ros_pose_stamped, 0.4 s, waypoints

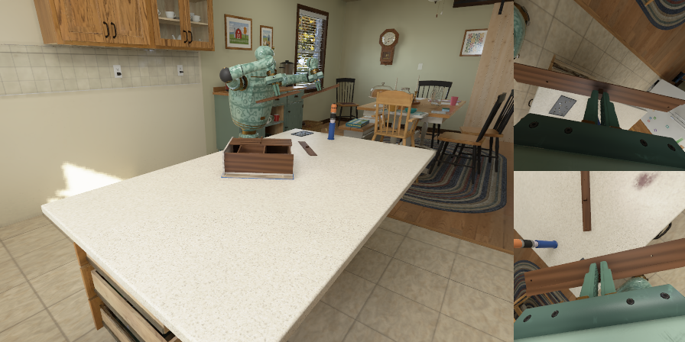R 511 -264 1055, 38 0 -93, -53 -82 -21, 7. L 512 266 1056, 37 0 -93, 86 37 35, 7. Base. Camera 1702 -1808 1240, -62 70 -35, 75 66 0
right_pose: {position: {x: 0.5112, y: -0.2643, z: 1.0551}, orientation: {x: -0.937, y: 0.292, z: -0.184, w: 0.056}}
right_gripper: {position: 0.0066}
left_pose: {position: {x: 0.5123, y: 0.2662, z: 1.0557}, orientation: {x: 0.553, y: 0.811, z: 0.106, w: 0.159}}
left_gripper: {position: 0.0066}
base: {forward: 0.0000, left: 0.0000, turn_left: 0.000}

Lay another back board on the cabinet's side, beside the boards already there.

right_pose: {position: {x: 0.5119, y: -0.2655, z: 1.0544}, orientation: {x: -0.937, y: 0.292, z: -0.183, w: 0.056}}
right_gripper: {position: 0.0004}
left_pose: {position: {x: 0.5130, y: 0.2652, z: 1.0557}, orientation: {x: 0.553, y: 0.811, z: 0.106, w: 0.158}}
left_gripper: {position: 0.0005}
base: {forward: 0.0308, left: -0.0706, turn_left: -0.025}
